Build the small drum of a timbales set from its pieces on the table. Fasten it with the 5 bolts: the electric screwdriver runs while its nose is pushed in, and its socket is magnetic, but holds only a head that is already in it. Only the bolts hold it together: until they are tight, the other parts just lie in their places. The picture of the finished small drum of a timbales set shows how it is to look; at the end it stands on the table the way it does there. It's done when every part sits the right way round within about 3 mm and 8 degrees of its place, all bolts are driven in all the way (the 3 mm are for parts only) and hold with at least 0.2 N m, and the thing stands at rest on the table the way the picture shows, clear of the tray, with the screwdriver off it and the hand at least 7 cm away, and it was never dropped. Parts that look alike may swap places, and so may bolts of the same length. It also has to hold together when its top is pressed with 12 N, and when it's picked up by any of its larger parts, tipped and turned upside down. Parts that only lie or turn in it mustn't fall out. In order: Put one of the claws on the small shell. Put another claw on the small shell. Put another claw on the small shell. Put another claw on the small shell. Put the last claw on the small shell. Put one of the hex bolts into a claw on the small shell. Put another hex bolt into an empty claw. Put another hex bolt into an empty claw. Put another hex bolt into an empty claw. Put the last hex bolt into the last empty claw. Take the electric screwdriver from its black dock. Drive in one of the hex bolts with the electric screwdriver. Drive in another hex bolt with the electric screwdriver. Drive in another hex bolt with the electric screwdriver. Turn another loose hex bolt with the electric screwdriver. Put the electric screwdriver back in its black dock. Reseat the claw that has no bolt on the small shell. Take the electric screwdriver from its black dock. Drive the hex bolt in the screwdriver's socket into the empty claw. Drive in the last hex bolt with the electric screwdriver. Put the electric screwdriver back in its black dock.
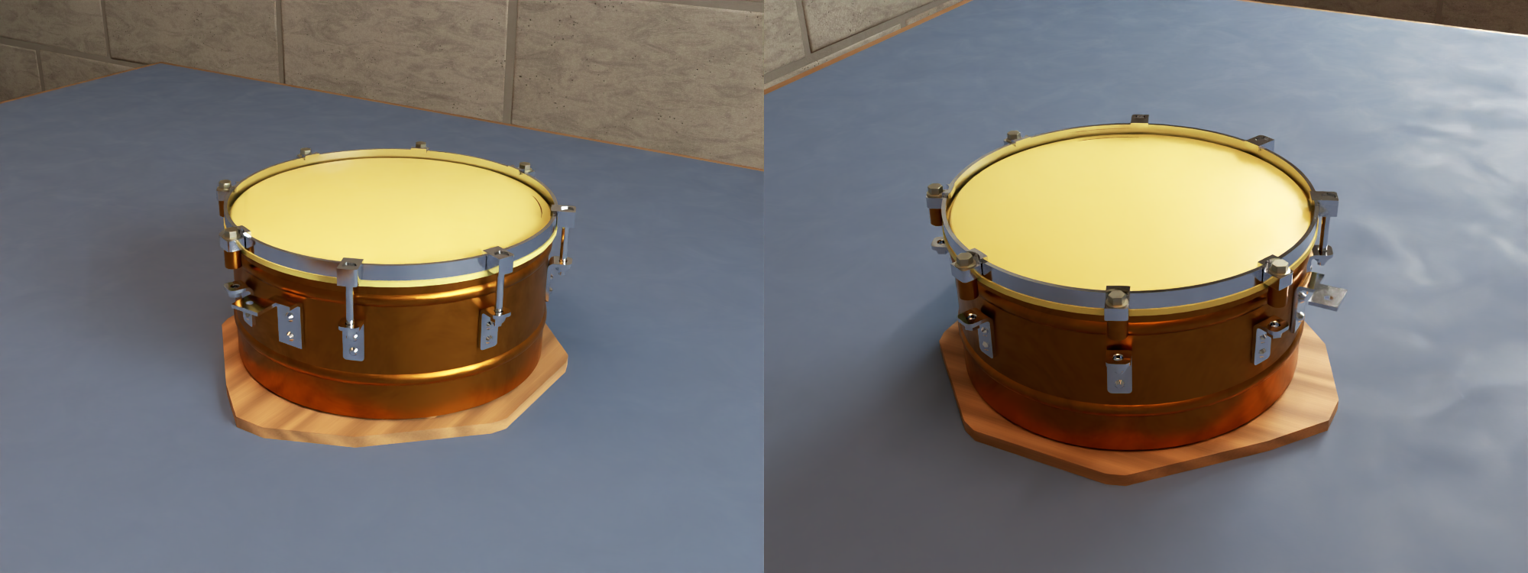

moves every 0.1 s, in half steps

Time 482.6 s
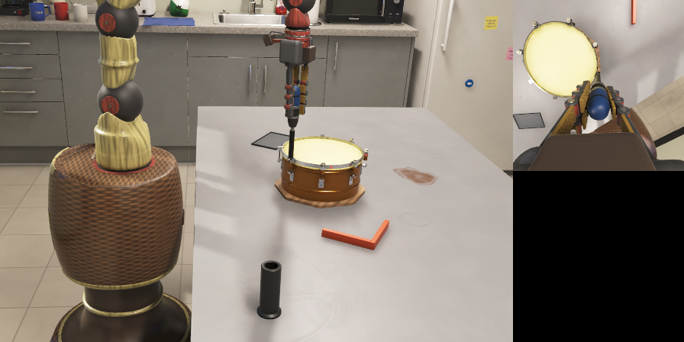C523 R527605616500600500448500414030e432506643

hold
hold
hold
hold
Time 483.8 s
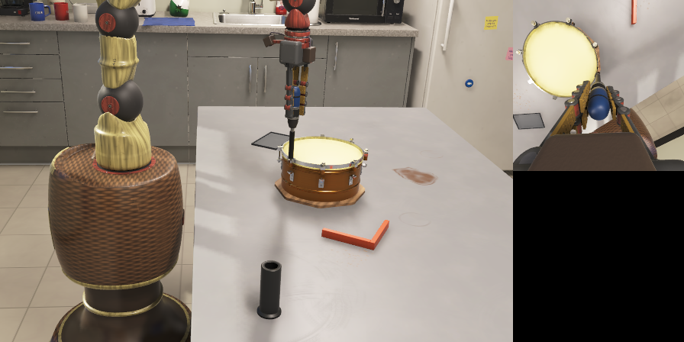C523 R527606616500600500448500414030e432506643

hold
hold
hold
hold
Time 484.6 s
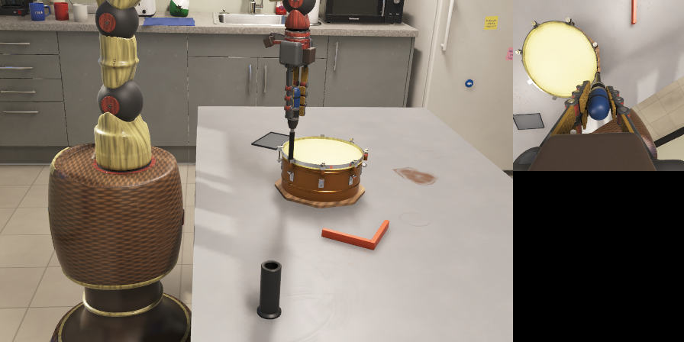C523 R527606616500600500448500414030e432506643

R496504498
R496506498
hold
hold
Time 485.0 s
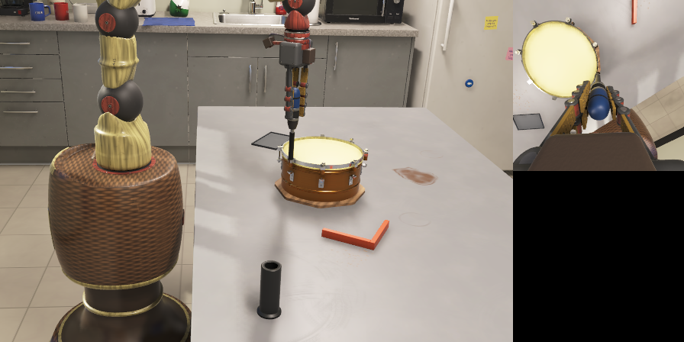C523 R527606616500600500448500414030e432506643

hold
hold
hold
hold
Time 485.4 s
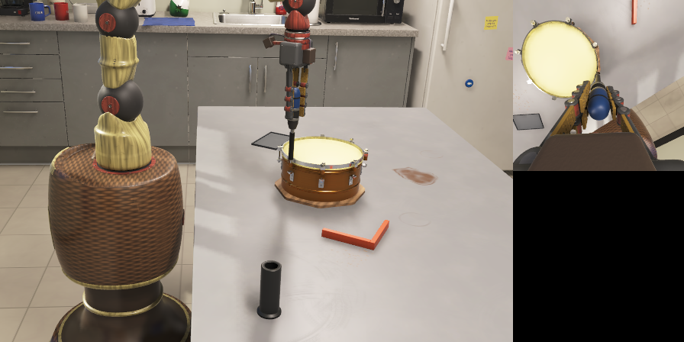C523 R527606616500600499449500414030e432506643

R496504498
hold
R496506498
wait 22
Re505510498
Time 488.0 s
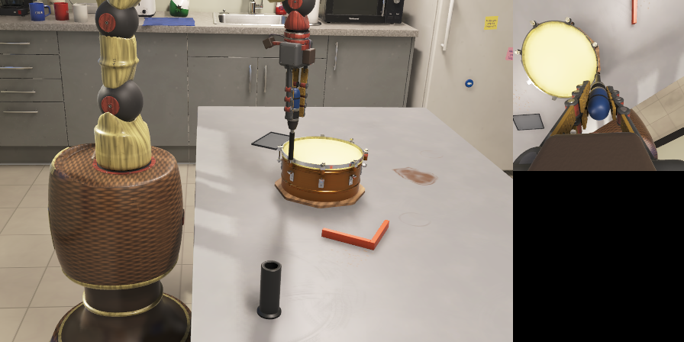C523 R527607616501600500448500414030e432506643

R497502496
R497498496
R496494498
R496494498
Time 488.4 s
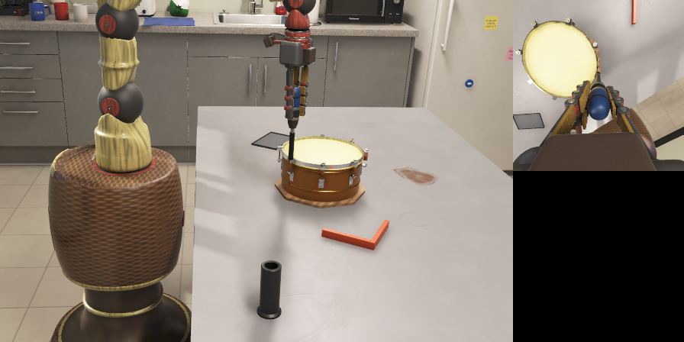C523 R527606616500600500448500414030e432507643

R496490498
R496486498
hold
R496488498
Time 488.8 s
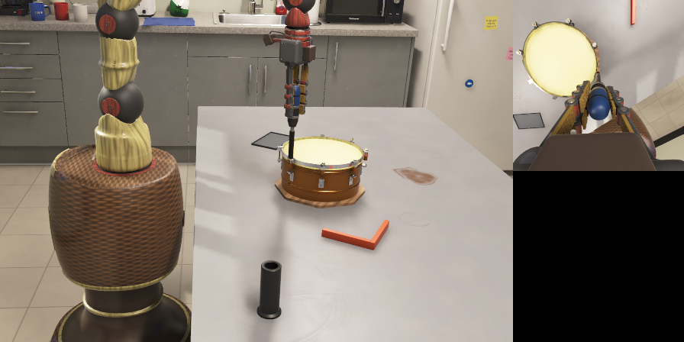C523 R527605615500600499448500414030e431507644

hold
hold
hold
hold
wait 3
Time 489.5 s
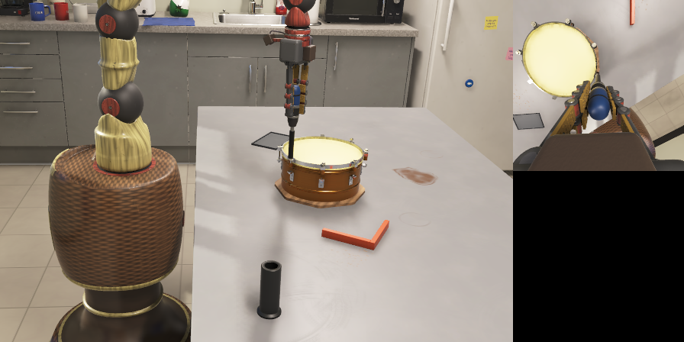C523 R527605615500600499448499414030e431507644

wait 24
R498494499
R504482496
R516468490
R544464475
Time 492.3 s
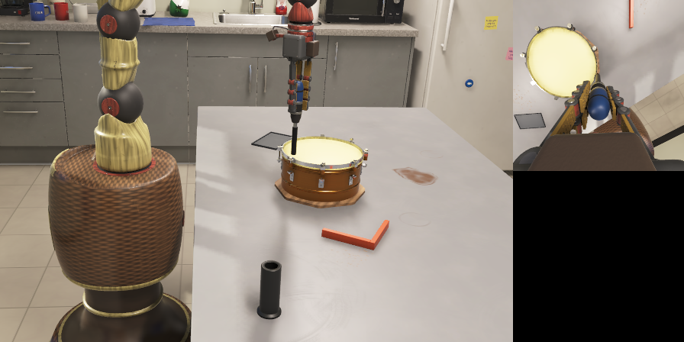C523 R530601614500600499448499414030e433507643

R572470460
R582482456
R576494460
R554500469
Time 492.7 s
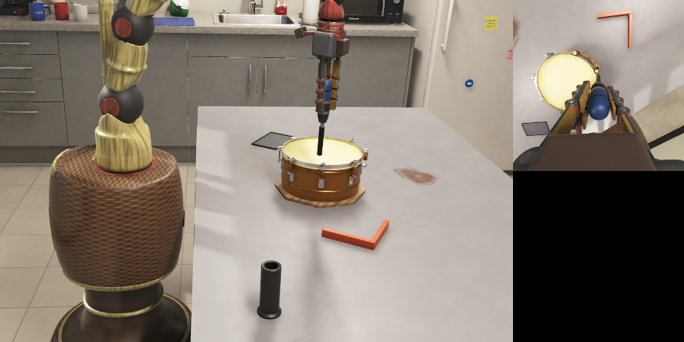C523 R547598605499600500448499414030e449512637

R532502480
R513500491
R503496499
R499496502
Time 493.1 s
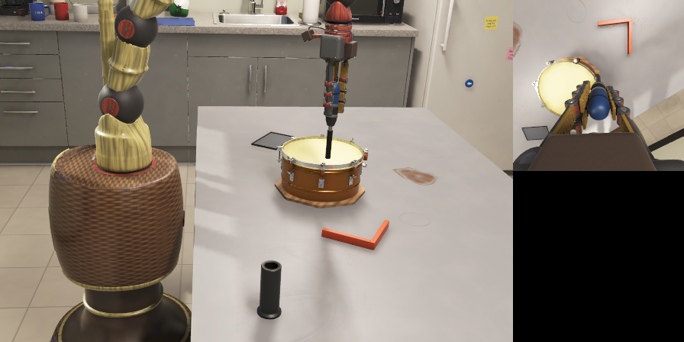C523 R550599602500600499448499414030e453514636

hold
hold
hold
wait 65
R498498504
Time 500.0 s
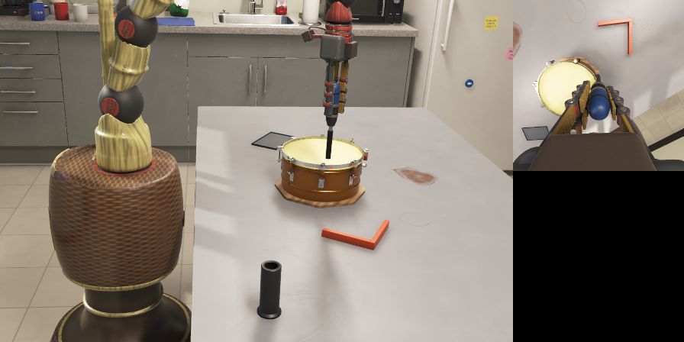C523 R550599602500600499448499414030e453514635

R498504513497500505500
R498510521496500509500
R498510521494498508500
R498506517495498506500
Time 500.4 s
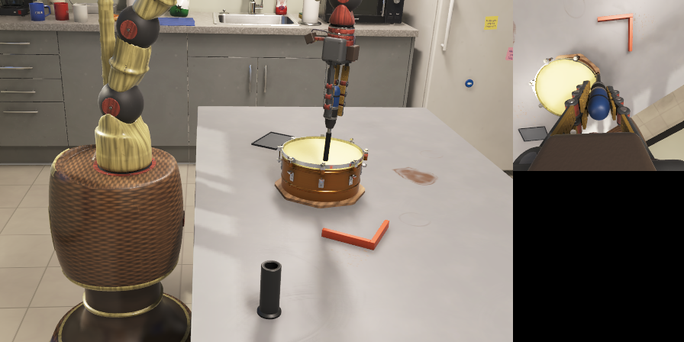C523 R551602606495600496449494414030e456515637

R496500509
hold
hold
hold
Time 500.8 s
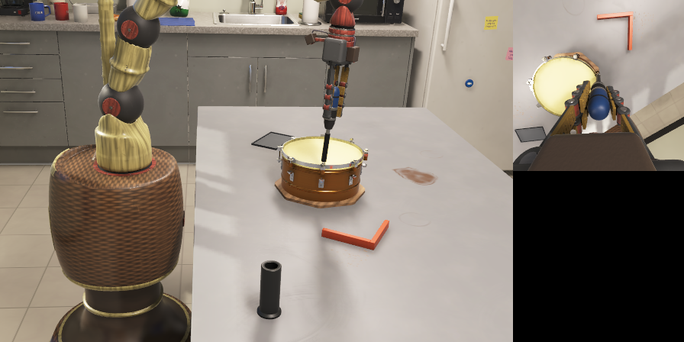C523 R550603607494600495449493414030e456516637

hold
R499500502
R498508499
R496514498
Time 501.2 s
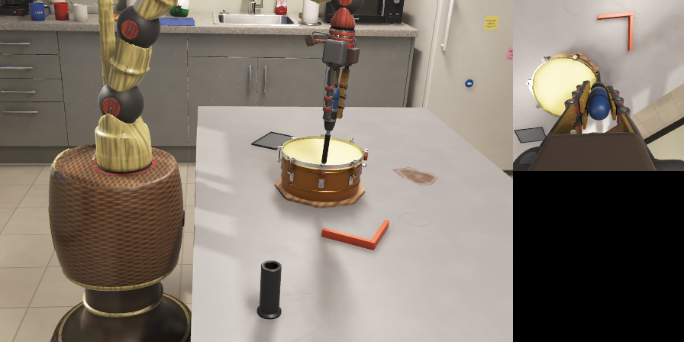C523 R550604606494600495449492414030e456516637

R496514500
R497510501
hold
hold
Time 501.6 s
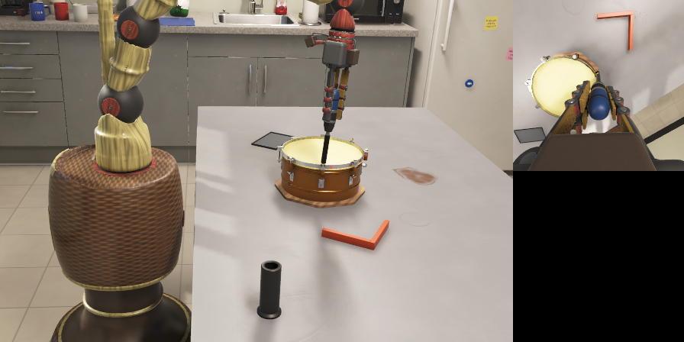C523 R550605606494600495449492414030e457516637

hold
hold
hold
hold
R497504501
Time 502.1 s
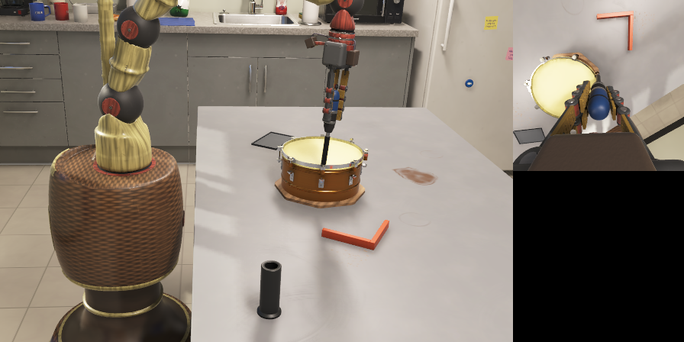C523 R550605606493600495449492414030e457516637

hold
hold
hold
hold
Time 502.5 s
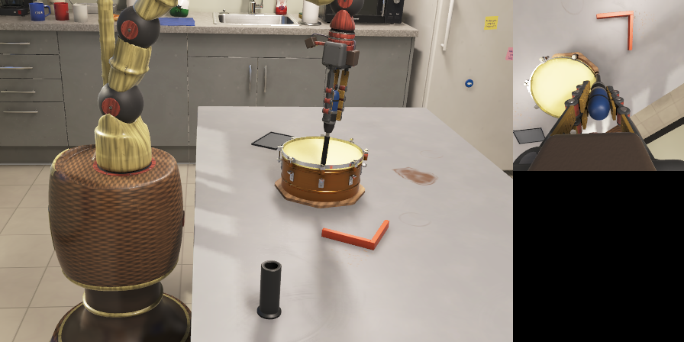C523 R550605606493600495450492414030e457516637

R494504499502502496500
R488504496504502493500
R485504495505500489500
R485502495507500490500
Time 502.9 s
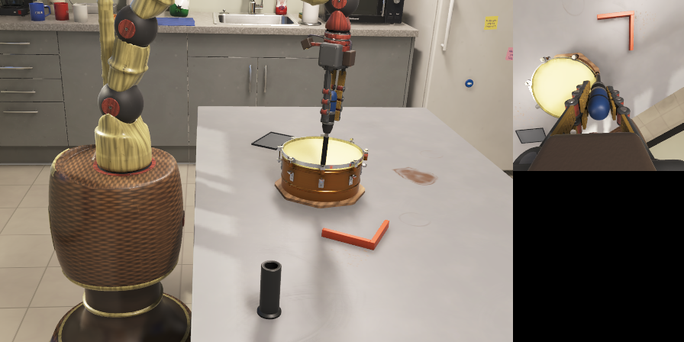C523 R548605605498600497449496414030e453515637

R488504496505500494500
hold
hold
hold
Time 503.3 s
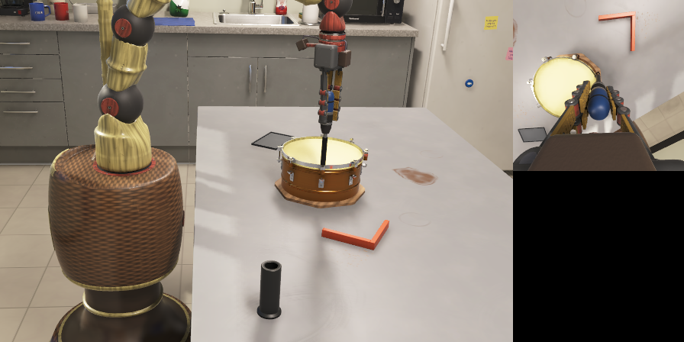C523 R548605605500600499449499414030e451514637

R497506501
hold
hold
hold
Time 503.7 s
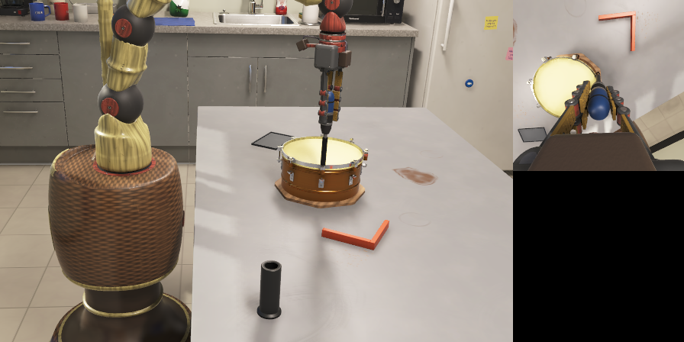C523 R548605605500600499449499414030e451514636

R496506503
hold
hold
hold
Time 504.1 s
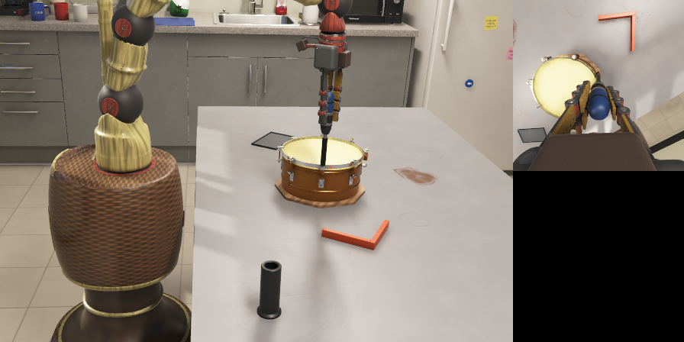C523 R547606605500600499449499414030e451514637

R497506501
hold
hold
hold
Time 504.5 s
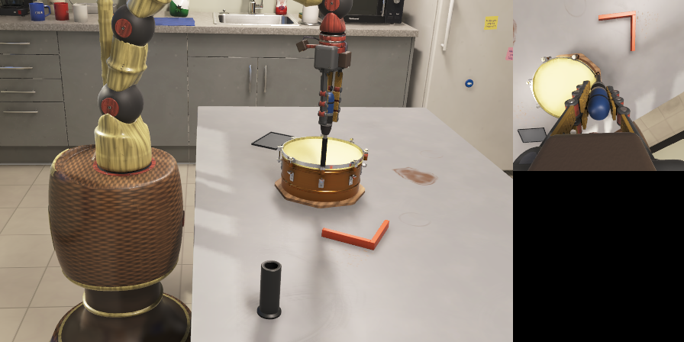C523 R548606605500600499449499414030e451514636

R497506501
hold
hold
hold
